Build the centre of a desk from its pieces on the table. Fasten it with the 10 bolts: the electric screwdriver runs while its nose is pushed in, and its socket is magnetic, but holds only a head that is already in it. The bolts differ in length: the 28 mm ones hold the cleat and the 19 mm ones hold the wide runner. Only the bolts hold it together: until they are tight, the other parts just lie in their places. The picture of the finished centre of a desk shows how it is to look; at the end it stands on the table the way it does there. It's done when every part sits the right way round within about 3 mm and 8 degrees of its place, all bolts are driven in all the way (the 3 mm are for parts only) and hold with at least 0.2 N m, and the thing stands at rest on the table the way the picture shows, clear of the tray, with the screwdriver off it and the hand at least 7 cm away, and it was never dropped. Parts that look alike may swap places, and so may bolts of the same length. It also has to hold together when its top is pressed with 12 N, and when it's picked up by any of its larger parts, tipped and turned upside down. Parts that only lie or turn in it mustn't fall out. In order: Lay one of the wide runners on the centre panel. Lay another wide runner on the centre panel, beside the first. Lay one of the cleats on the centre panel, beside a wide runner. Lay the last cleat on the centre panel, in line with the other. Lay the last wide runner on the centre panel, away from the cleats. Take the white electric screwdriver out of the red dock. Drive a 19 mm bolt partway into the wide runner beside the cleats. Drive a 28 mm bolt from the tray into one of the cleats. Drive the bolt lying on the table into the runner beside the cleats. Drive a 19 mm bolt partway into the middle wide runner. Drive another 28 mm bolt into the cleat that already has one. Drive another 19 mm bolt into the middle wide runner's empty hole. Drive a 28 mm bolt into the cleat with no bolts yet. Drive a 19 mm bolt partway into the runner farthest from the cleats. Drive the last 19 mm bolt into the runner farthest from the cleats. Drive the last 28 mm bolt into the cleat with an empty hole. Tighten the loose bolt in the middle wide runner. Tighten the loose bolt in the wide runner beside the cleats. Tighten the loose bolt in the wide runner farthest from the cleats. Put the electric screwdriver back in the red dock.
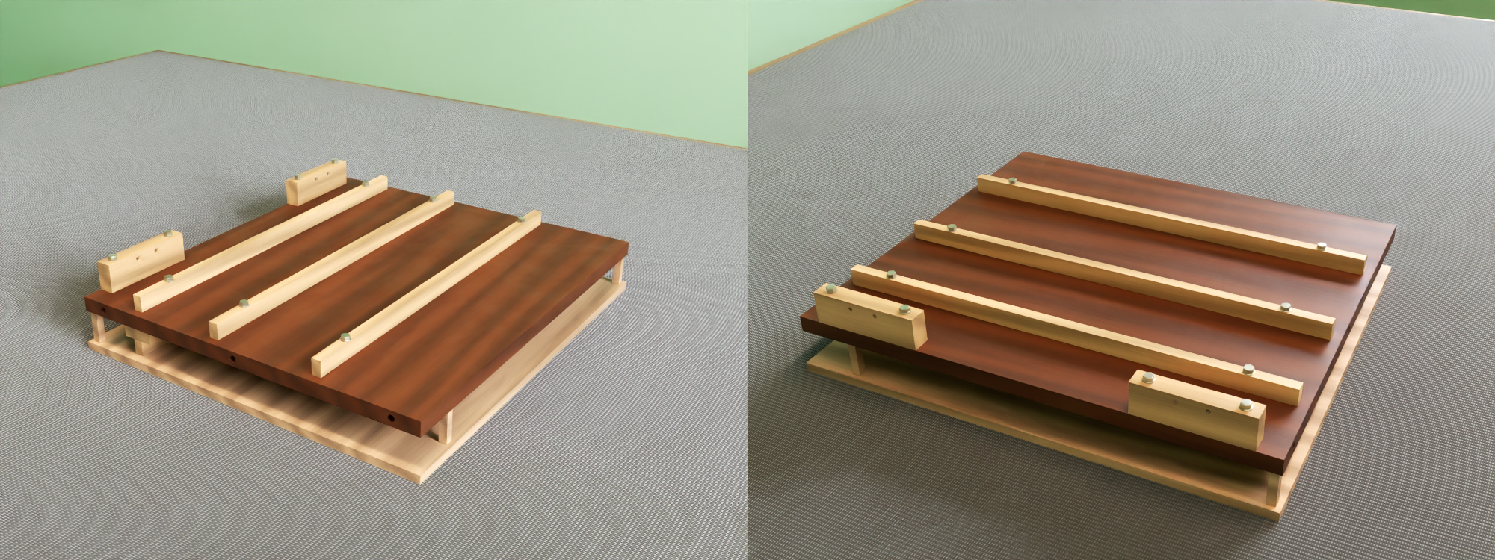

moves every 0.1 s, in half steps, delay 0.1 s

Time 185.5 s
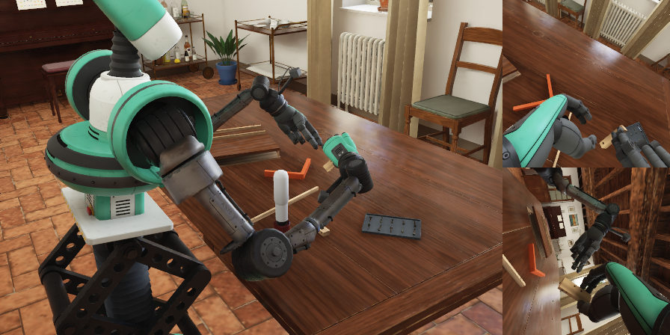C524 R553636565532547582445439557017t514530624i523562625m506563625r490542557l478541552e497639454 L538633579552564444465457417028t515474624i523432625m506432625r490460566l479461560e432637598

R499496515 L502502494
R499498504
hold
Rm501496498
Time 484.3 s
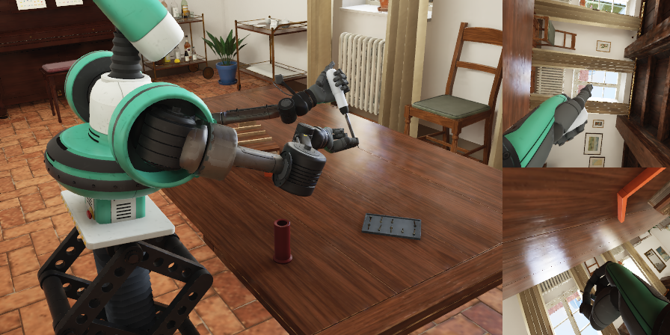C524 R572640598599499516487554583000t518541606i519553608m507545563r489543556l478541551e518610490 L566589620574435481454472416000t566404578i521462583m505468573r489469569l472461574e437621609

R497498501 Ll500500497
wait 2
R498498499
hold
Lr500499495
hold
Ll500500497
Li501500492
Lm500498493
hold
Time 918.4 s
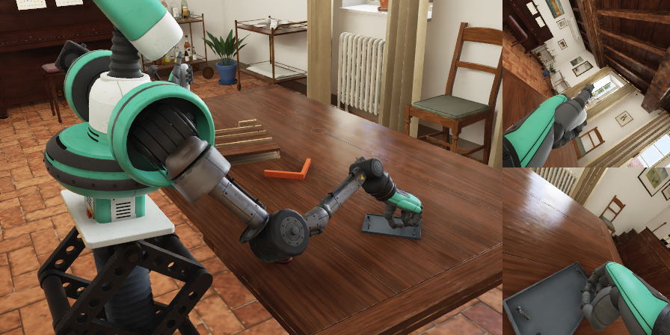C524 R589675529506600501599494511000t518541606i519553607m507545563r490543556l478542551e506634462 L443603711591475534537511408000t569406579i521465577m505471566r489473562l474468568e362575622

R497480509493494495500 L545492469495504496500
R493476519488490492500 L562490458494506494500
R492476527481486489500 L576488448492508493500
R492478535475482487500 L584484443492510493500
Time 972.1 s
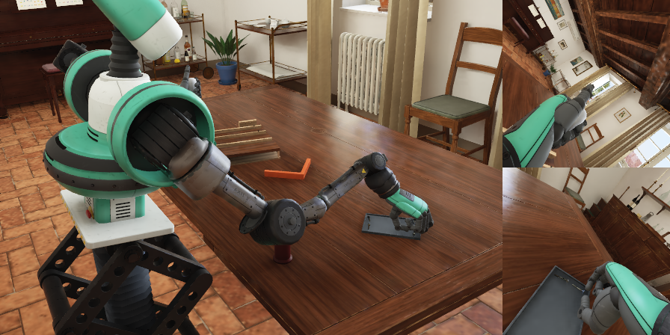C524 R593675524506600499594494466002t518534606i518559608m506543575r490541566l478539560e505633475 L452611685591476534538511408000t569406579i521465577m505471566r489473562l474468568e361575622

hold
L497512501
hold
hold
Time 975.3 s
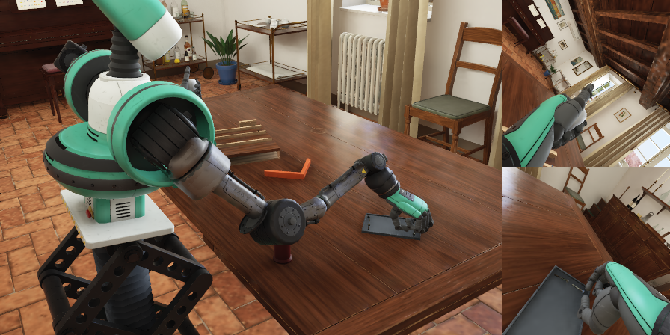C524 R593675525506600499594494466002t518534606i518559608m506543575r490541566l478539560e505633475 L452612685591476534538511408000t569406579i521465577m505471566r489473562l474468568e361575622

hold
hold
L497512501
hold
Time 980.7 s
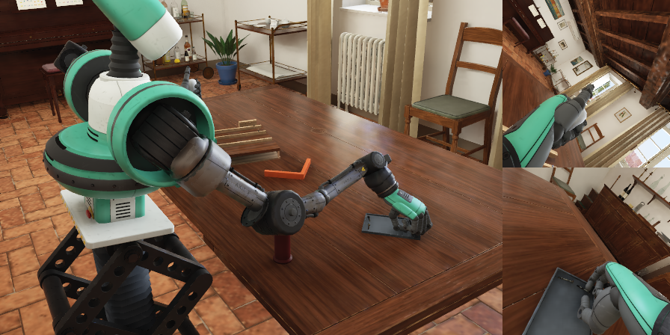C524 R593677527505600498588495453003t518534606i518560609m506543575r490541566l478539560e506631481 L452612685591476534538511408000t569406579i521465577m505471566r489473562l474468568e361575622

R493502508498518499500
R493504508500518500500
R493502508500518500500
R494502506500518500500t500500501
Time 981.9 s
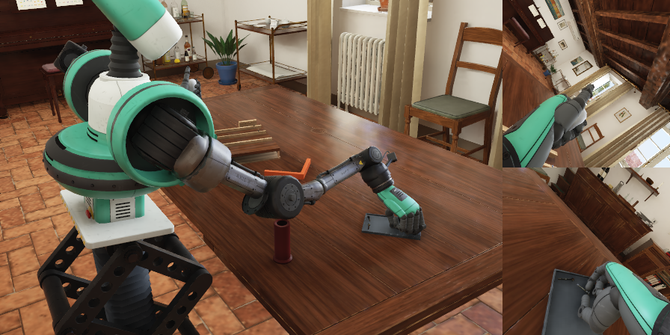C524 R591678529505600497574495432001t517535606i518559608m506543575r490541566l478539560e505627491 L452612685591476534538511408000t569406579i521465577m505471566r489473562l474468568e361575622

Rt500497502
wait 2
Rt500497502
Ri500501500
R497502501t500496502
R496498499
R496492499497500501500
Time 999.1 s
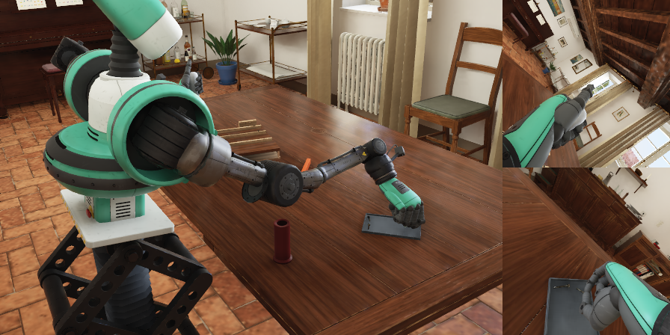C524 R591673529504600495565494424000t518541606i519553608m507545563r489543556l478542551e506622497 L455605684591475532535509407000t569406579i521465577m505471566r489473562l474468568e360572621

R489470524478484501500 L589482470488520487500
R485474529475480499500e504484514 L597480467486520486500
R485476531471478498500 L594476461488518487500
R485476529470476500500e504480514 L592476456489514490500
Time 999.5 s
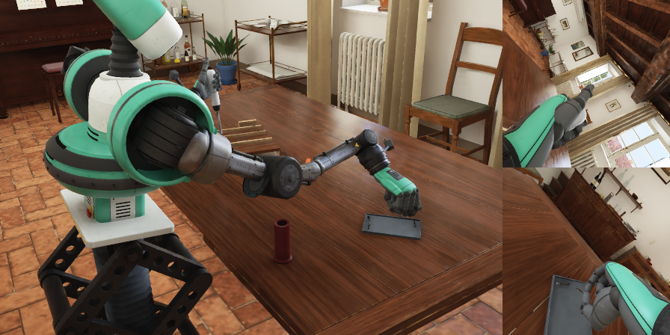C524 R589667534505598481573483434000t518541606i519553608m507545563r489543556l478542551e506619500 L473601678592467523523497403000t569406579i521465577m505471566r489473561l474468568e365580625

R486474533470476500500 L590476451491512490500
R487474529470478500500e502480518 L589478447490510492500
R484476533472478501500 L589480447490508492500
R483476530472478501500e497486516 L590484449490508492500
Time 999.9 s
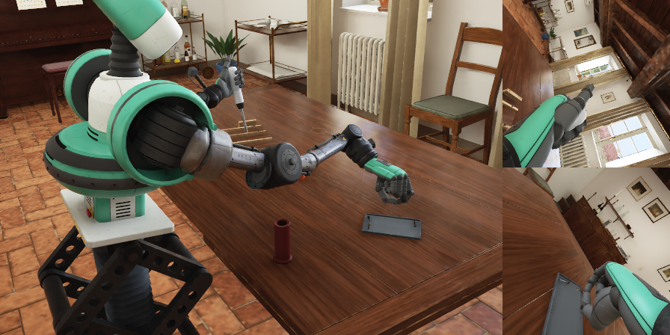C524 R586662540511591461583470453000t518541606i519553608m507545563r489543556l478542551e506614505 L492596668590461517513488402000t569406579i521465577m505471566r489473561l474468568e375591628

R486474533472476501500 L588484451491508490500
R487476531471476498500 L586486448490510492500e576540502
R484480533471476498500e491486520 L587484446490510492500
R484480533471478498500 L588482444490508492500
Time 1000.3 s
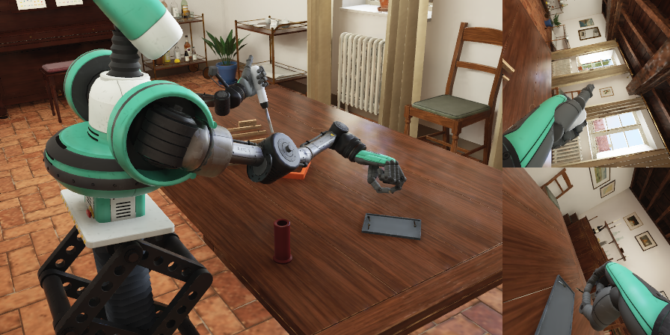C524 R584657546519581445589462475000t518541606i519553607m507545563r489543556l478542551e505612509 L511593657588455514506481402000t569406579i521465577m505471566r489473561l474468568e390601629

R485480529472478501500e493488514 L590486445490508492500
R485480531472478501500 L589488447490508492500
R485478529470478500500e501498503 L586488448490508492500
R484478528470476500500 L586488450488508492500e586518473
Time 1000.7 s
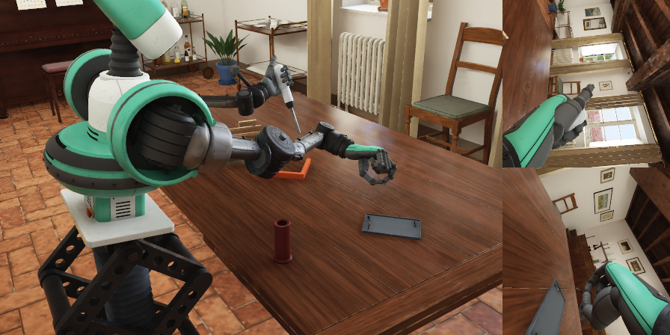C524 R581652552530568433591458499000t518541606i519553607m507545563r489543556l478542551e503609512 L530590646586450512499474403000t569406579i521465577m505471565r489473561l474468568e409609626

R484478526470476500500e509498493 L587486452488510492500
R485478529473478499500 L588478455490510492500
R486486527473478499500 L587480452492508493500
R489490530470476500500 L577480455492506493500e576494459
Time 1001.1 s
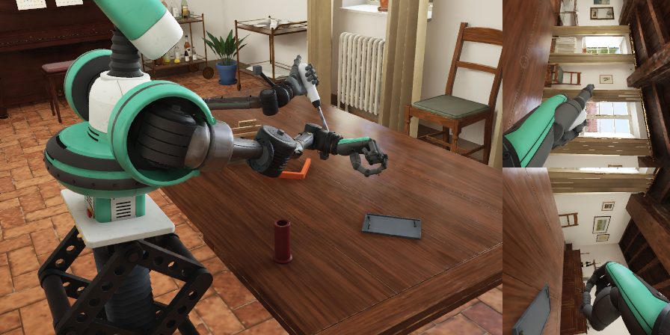C524 R578647558543552426589460523000t518541606i519553607m507545563r489543556l478542551e504609512 L549587636583445510490467406000t569406579i521465577m505472565r489473561l474468568e427612620

R493494531470476500500 L560484464491506495500
R494496534471478498500 L538488477
R493500531471478498500 L517494489
R491500531471478498500 L504498495
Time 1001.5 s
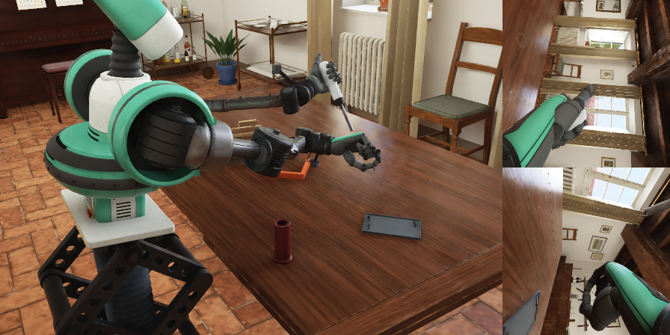C524 R577645565555535425583467546000t518541606i519553607m507545563r489543556l478542551e501609514 L563584628581442510485464408000t569406579i521465577m505472565r489473561l474468568e440611612

R494500530471476498500
R496500528472476501500 L500500500498500499500
R497500527472478501500
R497498527471478498500
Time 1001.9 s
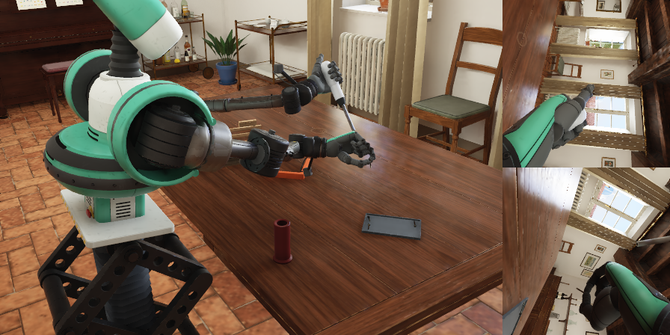C524 R576645572569517430572480567000t518541606i519553607m507545563r489543556l478542551e501611513 L563584628580441510485463408000t569406579i521465577m505472565r489473561l474468568e441611612

R494498528471476498500
R494498528471476498500
R495496526471476498500 L499496497
R496496524470478500500
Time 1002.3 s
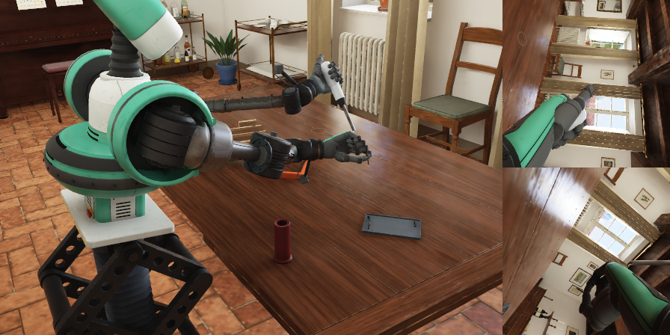C524 R576644578579503439561493579000t518541606i519553607m507545563r489543556l478542551e502611512 L563584628580441510485463408000t569406579i521465577m505472565r489473561l474468568e441611612

R495496526470478500500
R495496526471476498500e512506483
R497498527473476499500
R498498525472478501500
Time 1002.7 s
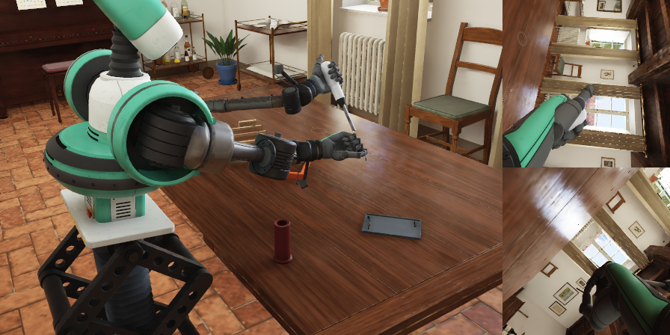C524 R575643585589489456545514588000t518541606i519553607m507545563r489543556l478542551e505612508 L563584628580441510485463408000t569406579i521465577m505472565r489473561l474468568e441611611

R497498527470478500500e512502483
R497498527471476498500
R498498525471476498500t502514491
R496494524473478499500
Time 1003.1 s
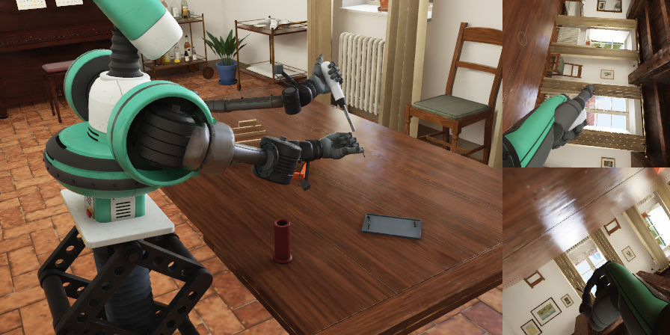C524 R575643590594482472532530590000t518541606i519553607m507545563r489543556l478542551e507612505 L563584628580441510485463408000t569406579i521465577m505472565r489473561l474468568e441611612

R496494522475480499500
R496496518479484499500 L501502496
R498498512485490499500 L503508492
R498498506494494500500 L504514489
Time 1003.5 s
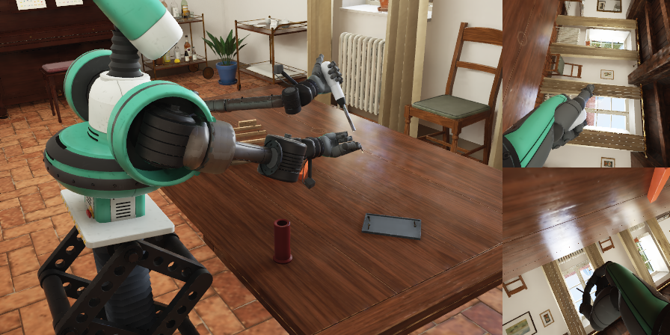C524 R574642596597478490520546586000t518541606i519553607m507545563r489543556l478542551e510610503 L563584628580441510485463408000t569406579i521465577m505472565r489473561l474468568e441611611

R499496504497496501500 L507516487
L507516487
L505512491
L502508494
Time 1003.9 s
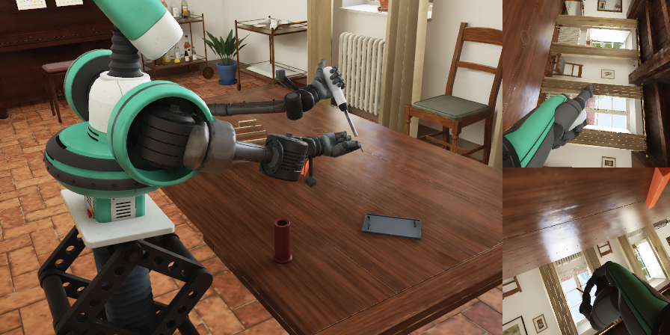C524 R574641597597478494517549585000t518541606i519553607m507545563r489543556l478542551e511609503 L565588625580441510485463408000t569406579i521465577m505472565r489473561l474468568e443613609

hold
hold
Ri504485487
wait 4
Rt502514492
hold
hold
hold
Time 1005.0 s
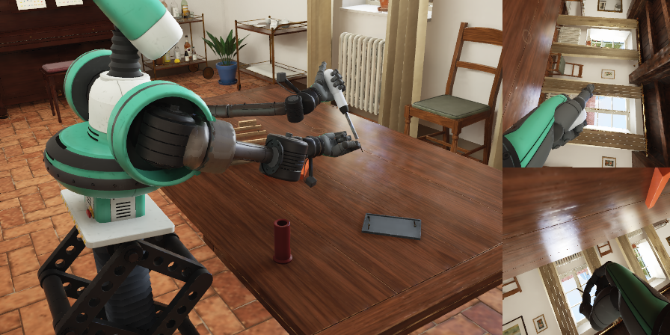C524 R574641597597478494517549585000t518541606i519553607m507545563r489543556l478542551e511609503 L565589625580441510485463408000t569406579i521465577m505472565r489473561l474468568e443613609

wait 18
Ri504484487
hold
hold
hold
hold
hold
hold
hold
hold
hold
hold
hold
hold
hold
hold
R498496499
R497494501
R496492505
R495490507
R496490505
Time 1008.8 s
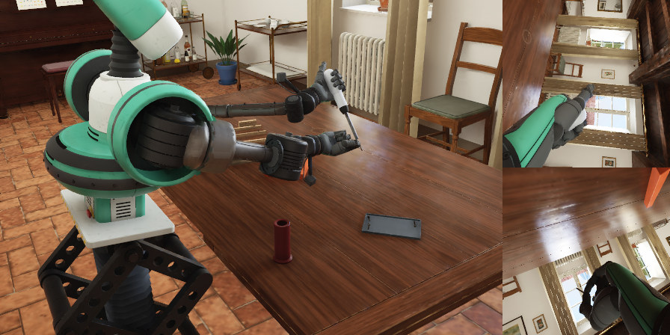C524 R574641598597478494517549585000t518541606i519553607m507545563r489543556l478542551e511609503 L565589625580441510485463408000t569406579i521465577m505472565r489473561l474468568e443613609

R499494504
R497496501
R497496497
R499494497
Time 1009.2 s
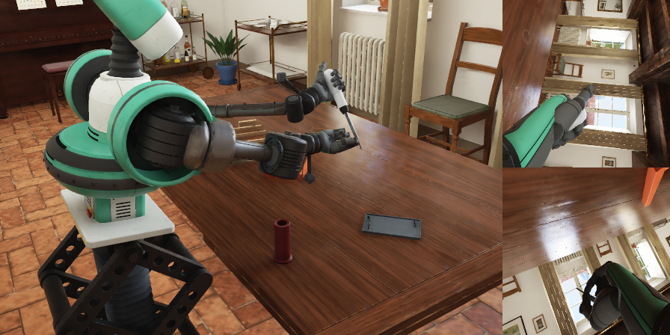C524 R573639599597478494517549585000t518541606i519553607m507545563r489543556l478542551e510608504 L565589625580441510485463408000t569406579i521465577m505472565r489473561l474468568e443613609

R502494501
hold
R496500501
hold
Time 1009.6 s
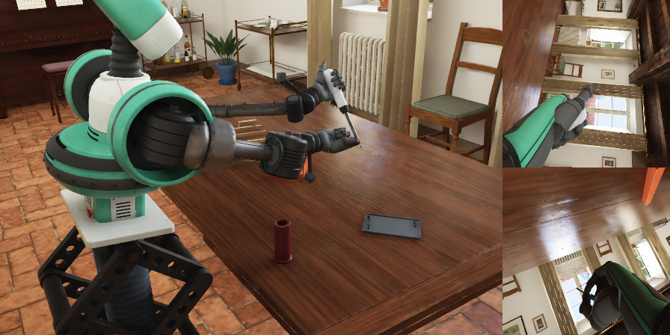C524 R574639599597478494517549585000t518541606i519553607m507545563r489543556l478542551e511608504 L565589625580441510485463408000t569406579i521465577m505472565r489473561l474468568e443613609

R497498497
R501498496
R502498501
R499500502
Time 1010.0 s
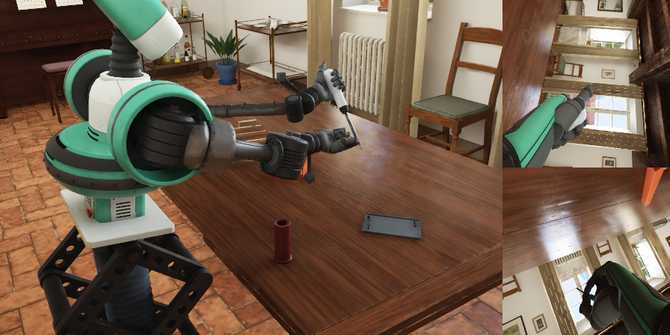C524 R574639598597478494517549585000t518541606i519553607m507545563r489543556l478542551e511608504 L565589625580441510485463408000t569406579i521465577m505472565r489473561l474468568e443613609

R494500498
R497498497
R503494497
R504496501
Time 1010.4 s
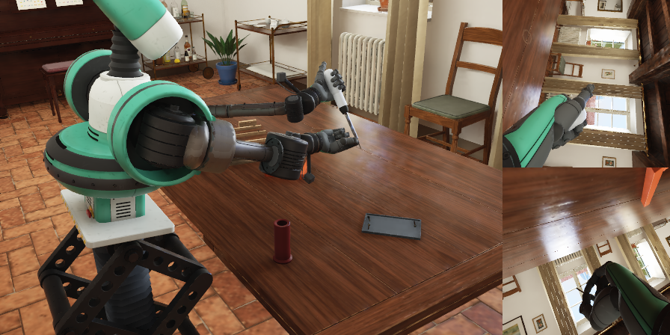C524 R573639598597478494517549585000t518541606i519553607m507545563r489543556l478542551e511608503 L565589625580442510485463408000t569406579i521465577m505472565r489473561l474468568e443613609

R499500504t501514492
R494500500
R495494496
hold
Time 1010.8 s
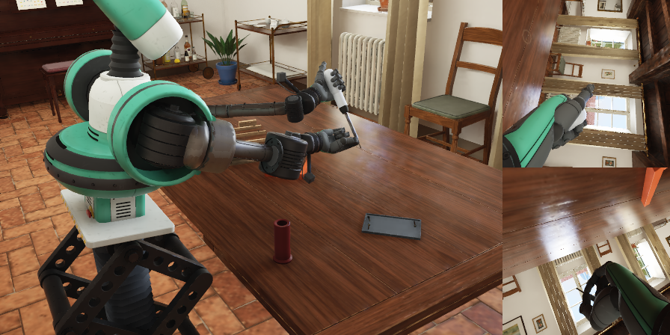C524 R573639599597478494517549585000t518541606i519553607m507545563r489543556l478542551e511608504 L565589625581442510485463408000t569406579i521465577m505472565r489473561l474468568e443613609

R500496500
R499498502
hold
hold
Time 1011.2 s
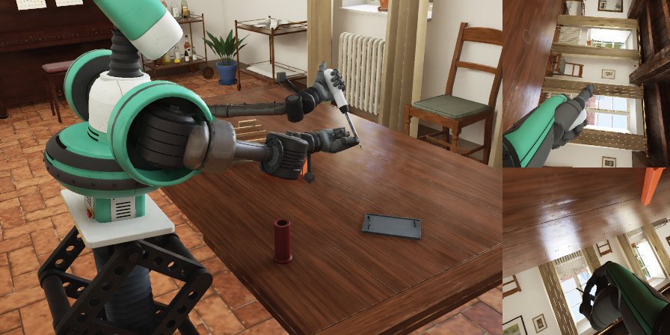C524 R573639598597478494517549585000t518541606i519553607m507545563r489543556l478542551e511608504 L565589625580441510485463408000t569406579i521465576m505472565r489473561l474468568e443613609

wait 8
Ri504484486
hold
hold
hold
R500496500
hold
R500496500497494503500 L499498496503506497500
R500494500492484510500 L498496493508518490500e487496512
R498494499490476516500 L496494488510524484500
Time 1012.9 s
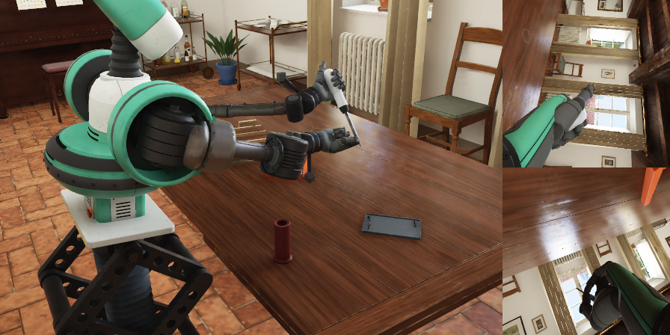C524 R573639599598478495515550585000t518541606i519553607m507545563r489543556l478542551e512608503 L565589625580441509483464408000t569406579i521465576m505472565r489473561l474468568e442613609

R496494499490472517500 L494494487510528483500
R496496499490472517500 L494496487512528483500
R498496499488472517500 L491498488510528483500
R500494500488472517500 L491498490510528483500
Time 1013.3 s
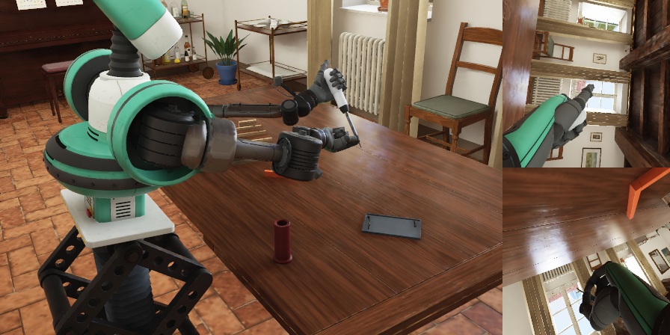C524 R573638599598492518490558581000t518541606i519553607m507545563r489543556l478542551e520603492 L564588621571431486459476412000t569406579i521465576m505472565r489473561l474468568e438612613

R498496499490472517500 L490498492510528483500
R500494500493478514500 L493498491509522486500
L496500494
R500496500 L499500497501504498500
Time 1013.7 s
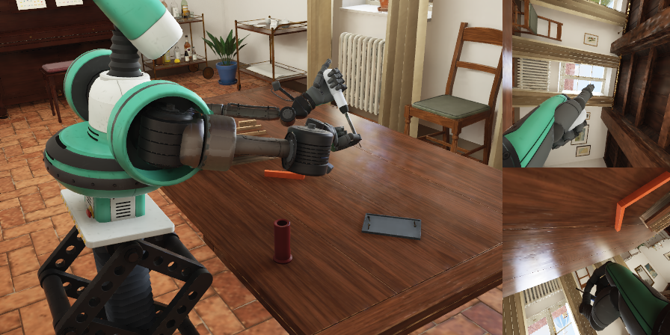C524 R573639599594503534472561574000t518541606i519553607m507545563r489543556l478542551e523598487 L562587619560426471444487418000t569406579i521465576m505472565r489473561l474468568e438611614

hold
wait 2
R500498500
R501500498
R501500498501506496500 L500500500496494505500e499500502
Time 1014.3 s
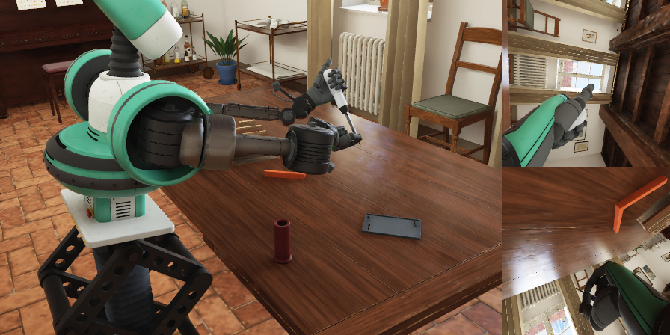C524 R573639600594503535471561573000t518541606i519553607m507545563r489543556l478542551e523598487 L562587619559425469442488419000t569406579i521465576m505472565r489473561l474468568e438610614

R500500500505514491500 L504500501492486510500
R498500499508520488500 L505500504491480514500
R498498499509522486500 L505500504491478514500
R496498499508516490500 L503498503492484510500
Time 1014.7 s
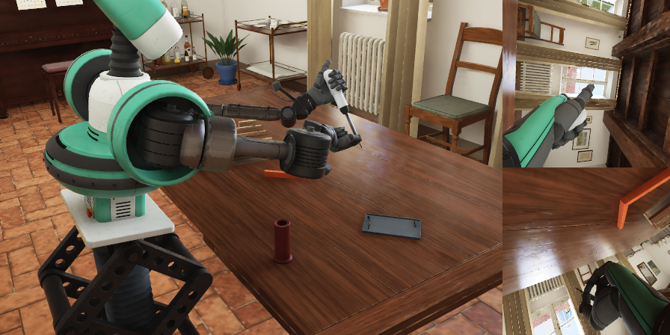C524 R574639599596498527480560577000t518541606i519553607m507545563r489543556l478542551e521602489 L563588620565428477450482415000t569406579i521466576m505472565r489473561l474468568e438612613

hold
R498498499 L500498500
hold
hold
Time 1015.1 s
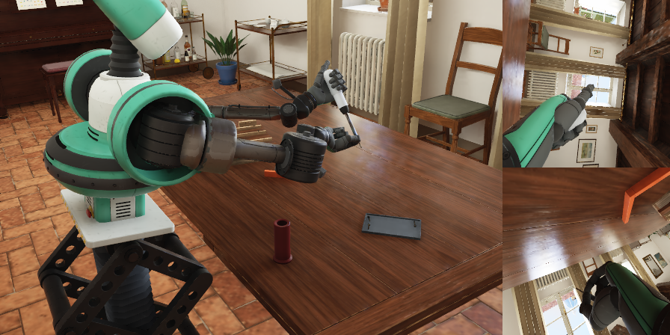C524 R573639599598493520488558581000t518541606i519553607m507545563r489543556l478542551e519604491 L563588621570430484457477413000t569406579i521465576m505472565r489473561l474468568e439613612

hold
hold
hold
hold
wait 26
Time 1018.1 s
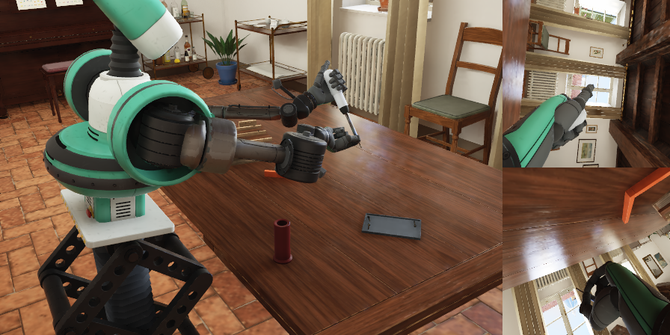C524 R573639599598493520488558581000t518541606i519553607m507545563r489543556l478542551e519604491 L563588621570430484457477413000t569406579i521465576m505472565r489473561l474468568e439613612

hold
hold
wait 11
Rt501509496i503489492
Rt500502499i500497498
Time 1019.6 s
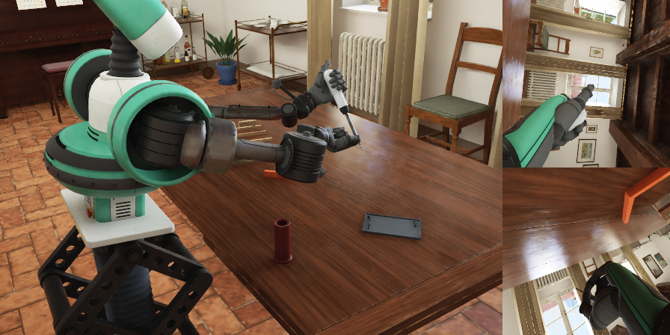C524 R573639599598493520488558581000t518541606i519553607m507545563r489543556l478542551e519604491 L563588621570430484457477413000t569406579i521465576m505472565r489473561l474468568e439613612

Rt500499500i500501500
Rt500498500i500502500
Rt500497500i500502500
Rt500497500i500503500 L500496500499500502500
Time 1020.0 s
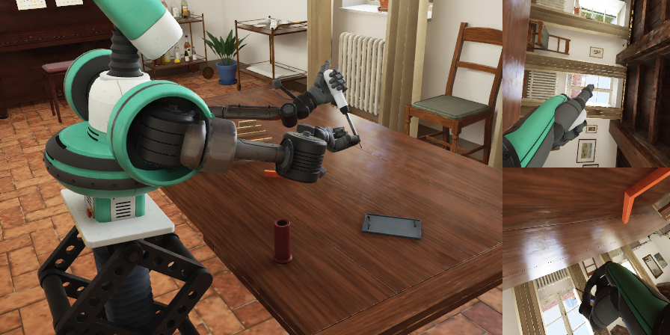C524 R573639599598493520488558581000t518540606i519554607m507545563r489543556l478542551e519604491 L563588621569430484457477413000t569406579i521466576m505472565r489473561l474468568e439613612

Rt500495500i499506500m500499503r500499502l500499501
Rm500499506r500498505l501498505
Rm500500506r500499504l500499503
Rt500498500m500500506r501497504l501498503
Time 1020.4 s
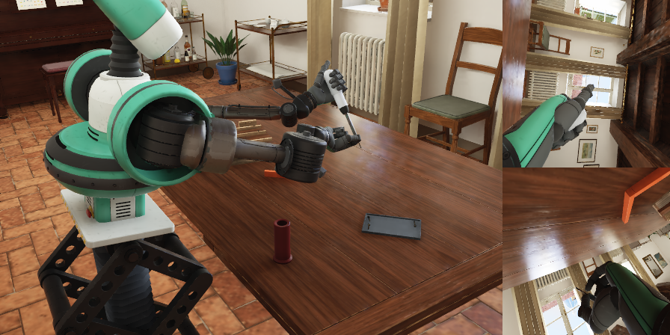C524 R573639599598493520488558581002t518534606i518560607m507544567r490542560l478540554e519604491 L563588621570430484457477413000t569406579i521466576m505472565r489473561l474468568e438613612

Ri500501500m499500505r501498504l501498503
Rm499499504
Rm500500502r500500502l500500502
Rm500500502r500500502
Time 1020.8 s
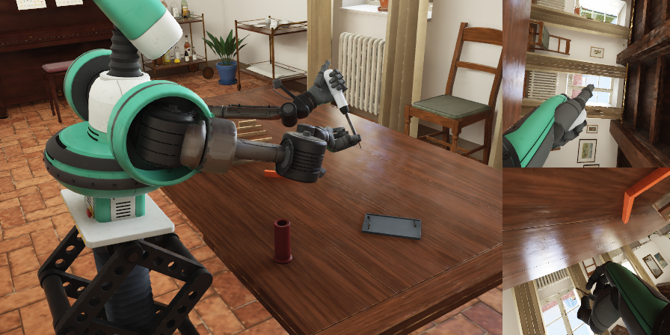C524 R573639599598493520488558581004t518533606i518561607m506543573r491539564l479538557e519604491 L563588621570430484457477413000t569406579i521466576m505472565r489473561l474468568e438613612

Rl500500501
Rr500501501l500500502
hold
hold
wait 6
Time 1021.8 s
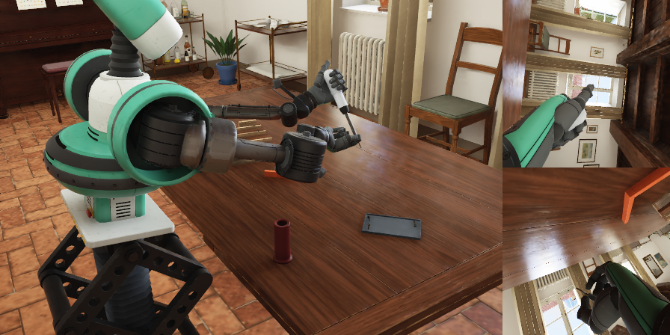C524 R573639599598493520488558581004t518533606i518561608m506543574r491540566l479539560e519604491 L563588621570430484457477413000t569406579i521466576m505472565r489473561l474468568e438613612

hold
hold
hold
hold
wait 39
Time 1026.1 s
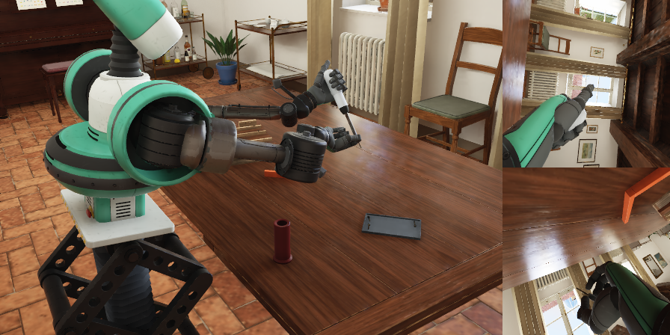C524 R573639599598493520488558581004t518533606i518561608m506543574r491540566l479539560e519604491 L563588621570430484457477413000t569406579i521466576m505472565r489473561l474468568e438613612

hold
hold
hold
hold
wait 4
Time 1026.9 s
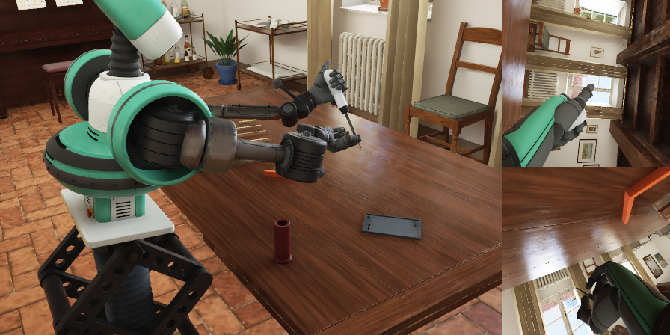C524 R573639599598493520488558581004t518533606i518561608m506543574r491540566l479539560e519604491 L563588621570430484457477413000t569406579i521466576m505472565r489473561l474468568e438613612

hold
hold
hold
hold
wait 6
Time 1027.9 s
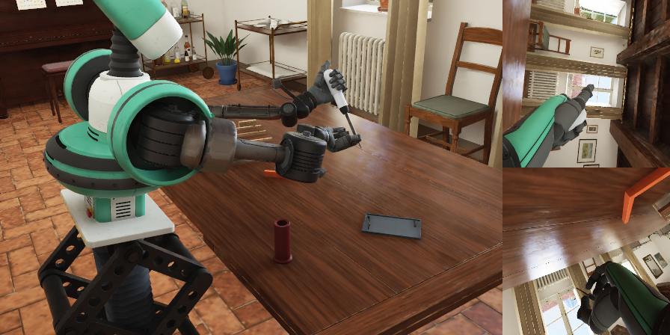C524 R573639599598493520488558581004t518533606i518561608m506543574r491540566l479539560e519604491 L563588621570430484457477413000t569406579i521466576m505472565r489473561l474468568e438613612

hold
hold
hold
hold
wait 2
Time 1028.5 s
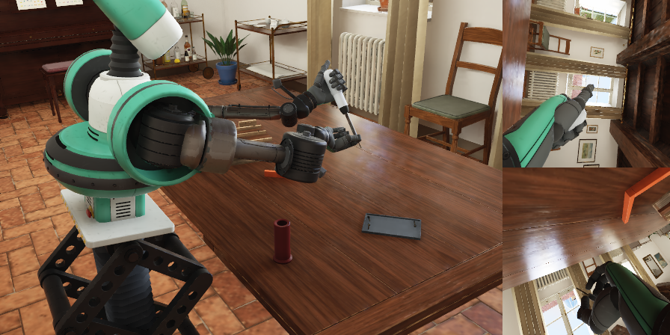C524 R573639599598493520488558581004t518533606i518561608m506543574r491540566l479539560e519604491 L563588621570430484457477413000t569406579i521466576m505472565r489473561l474468568e438613612

hold
hold
hold
hold
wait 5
